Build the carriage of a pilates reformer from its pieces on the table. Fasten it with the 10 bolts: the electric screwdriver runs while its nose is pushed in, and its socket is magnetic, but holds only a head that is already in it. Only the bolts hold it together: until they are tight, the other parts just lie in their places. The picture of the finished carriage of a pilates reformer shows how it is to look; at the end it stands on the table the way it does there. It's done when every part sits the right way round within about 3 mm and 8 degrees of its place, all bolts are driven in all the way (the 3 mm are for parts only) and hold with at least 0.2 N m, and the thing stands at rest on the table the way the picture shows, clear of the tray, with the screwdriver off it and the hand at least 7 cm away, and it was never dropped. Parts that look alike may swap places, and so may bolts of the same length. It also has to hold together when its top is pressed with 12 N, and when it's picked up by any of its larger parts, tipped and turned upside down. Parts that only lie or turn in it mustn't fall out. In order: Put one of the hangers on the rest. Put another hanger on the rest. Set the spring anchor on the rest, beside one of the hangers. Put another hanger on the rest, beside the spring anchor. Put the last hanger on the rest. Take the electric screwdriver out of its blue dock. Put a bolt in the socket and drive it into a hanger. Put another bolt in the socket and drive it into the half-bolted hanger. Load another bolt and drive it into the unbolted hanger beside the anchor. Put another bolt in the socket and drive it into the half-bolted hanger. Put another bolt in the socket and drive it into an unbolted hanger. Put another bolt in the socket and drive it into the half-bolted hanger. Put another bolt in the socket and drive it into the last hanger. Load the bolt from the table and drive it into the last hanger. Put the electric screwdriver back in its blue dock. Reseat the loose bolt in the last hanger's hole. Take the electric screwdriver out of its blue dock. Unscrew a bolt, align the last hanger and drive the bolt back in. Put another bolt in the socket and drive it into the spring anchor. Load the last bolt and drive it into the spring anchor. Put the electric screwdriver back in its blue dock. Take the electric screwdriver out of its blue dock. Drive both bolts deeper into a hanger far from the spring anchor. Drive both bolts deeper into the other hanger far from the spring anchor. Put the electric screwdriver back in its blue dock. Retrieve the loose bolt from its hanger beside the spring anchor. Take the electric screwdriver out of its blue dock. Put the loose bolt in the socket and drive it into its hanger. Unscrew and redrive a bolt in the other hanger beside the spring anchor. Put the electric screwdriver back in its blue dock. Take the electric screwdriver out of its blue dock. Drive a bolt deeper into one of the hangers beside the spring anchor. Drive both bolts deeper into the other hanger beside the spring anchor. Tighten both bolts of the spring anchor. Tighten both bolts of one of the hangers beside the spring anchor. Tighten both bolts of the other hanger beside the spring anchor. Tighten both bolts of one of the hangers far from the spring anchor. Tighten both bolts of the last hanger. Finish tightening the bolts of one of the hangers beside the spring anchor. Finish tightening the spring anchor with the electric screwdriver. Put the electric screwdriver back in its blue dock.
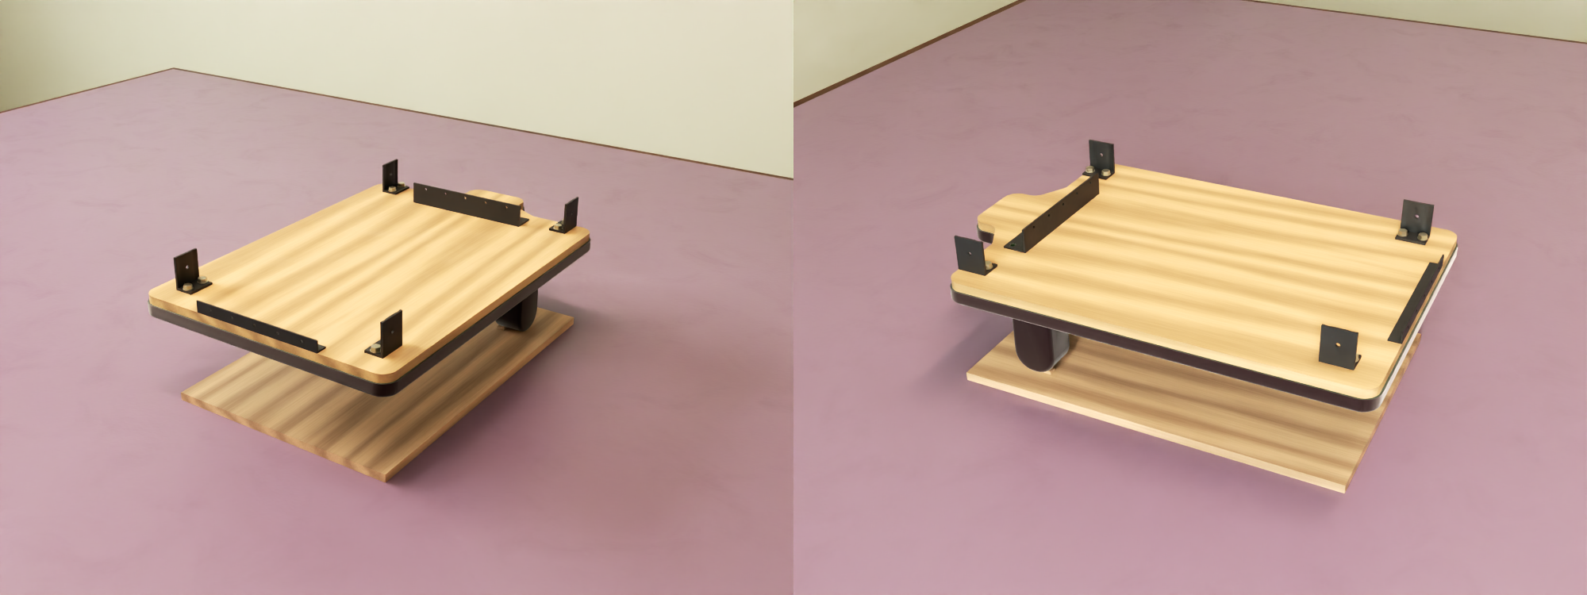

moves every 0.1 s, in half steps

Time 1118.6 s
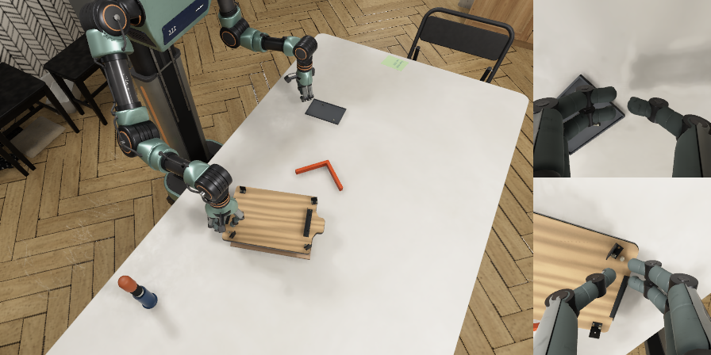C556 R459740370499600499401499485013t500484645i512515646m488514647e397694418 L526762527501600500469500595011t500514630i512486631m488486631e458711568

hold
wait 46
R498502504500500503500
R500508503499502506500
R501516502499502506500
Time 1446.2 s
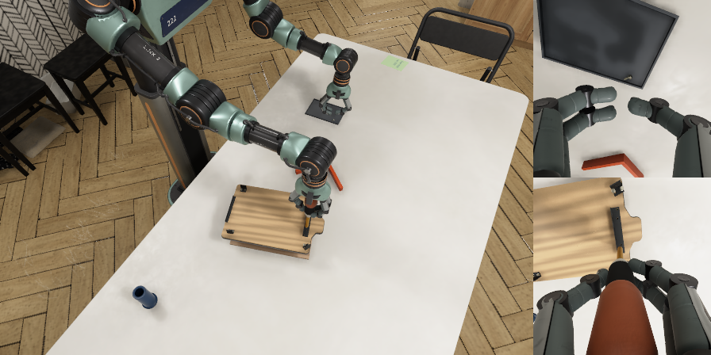C556 R520716368499600499595500470018t500478645i512515646m488512646e452654410 L554760500489599489597508478011t500515629i512486631m488487631e490681540

R500502500
R501508502
R500514503
R498512501
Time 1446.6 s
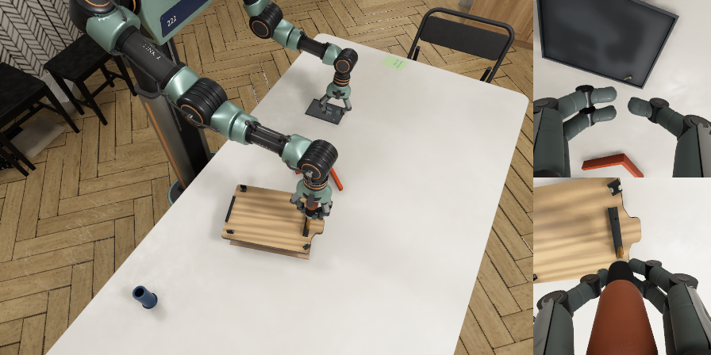C556 R521719368499600500595501470018t500478645i512515646m488512646e453653410 L554760500489599489597508478011t500515629i512486631m488487631e490681540

R496506501
hold
hold
R497496502
hold
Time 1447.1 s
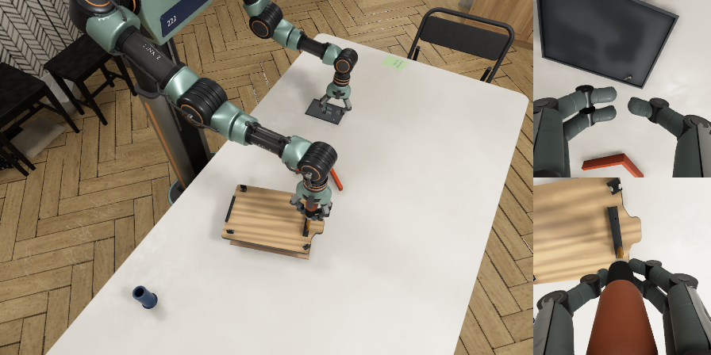C556 R521720368499600500595500470018t500478645i512515646m488512646e453653409 L554760500489599489597508478011t500515629i512486631m488487631e490681540

hold
hold
R497494502
hold
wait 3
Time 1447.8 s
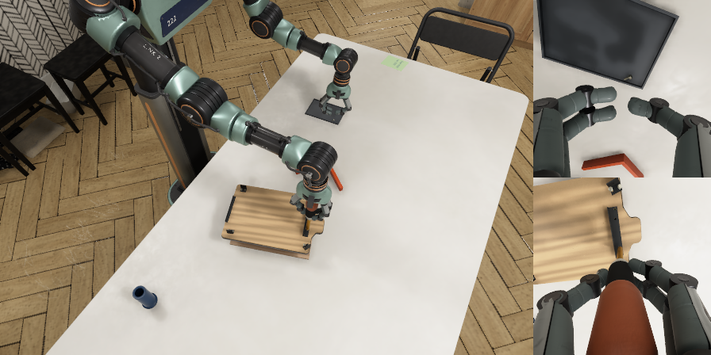C556 R521720368499600499595500470018t500478645i512515646m488512646e454653409 L554760500489599489597508478011t500515629i512486631m488487631e490681540

hold
hold
hold
hold
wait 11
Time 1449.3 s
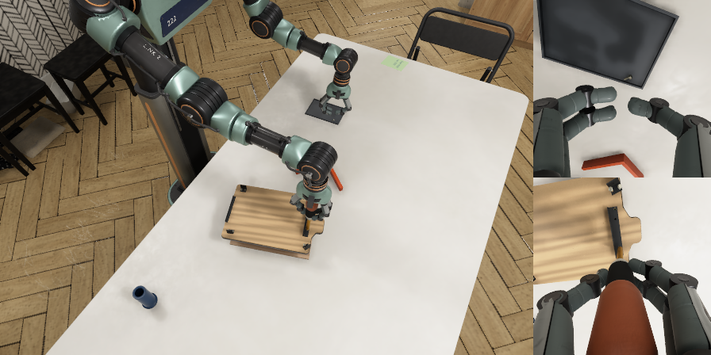C556 R521720368499600499595500470018t500478645i512515646m488512646e454653409 L554760500489599489597508478011t500515629i512486631m488487631e490681540

hold
hold
hold
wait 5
R494498502
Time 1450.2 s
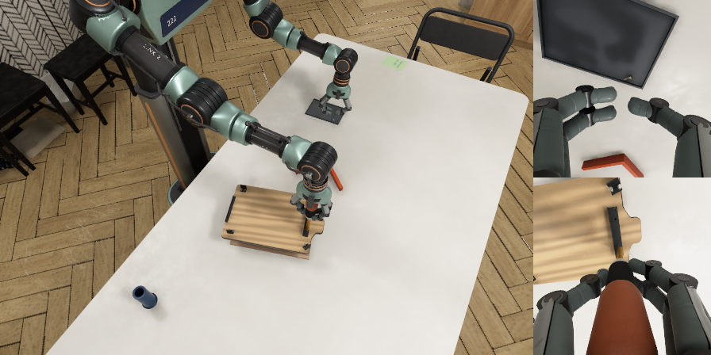C556 R521720368499600499595500470018t500478645i512515646m488512646e454653409 L554760500489599489597508478011t500515629i512486631m488487631e490681540

R494502502
R494502502
R495500504
R497498502
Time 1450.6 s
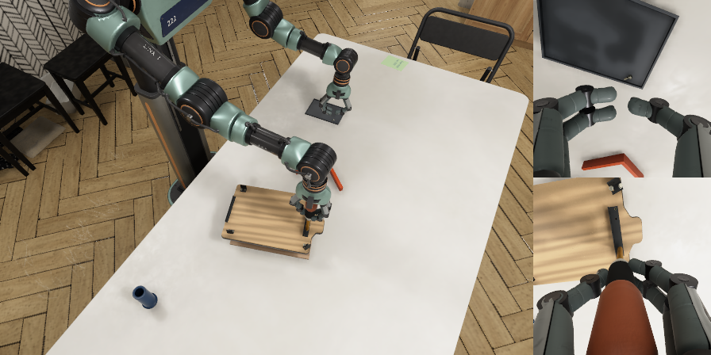C556 R521721368499600499595500470018t500478645i512515646m488512646e453653410 L554760500489599489597508478011t500515629i512486631m488487631e490681540

R497498502
R497498502
hold
hold
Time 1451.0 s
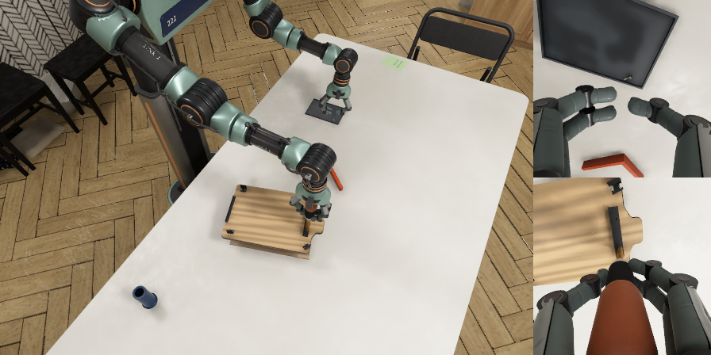C556 R521722368499600499595501470018t500478645i512515646m488512646e453653410 L554760500489599489597508478011t500515629i512486631m488487631e490681540

hold
R498496501
hold
R497496502
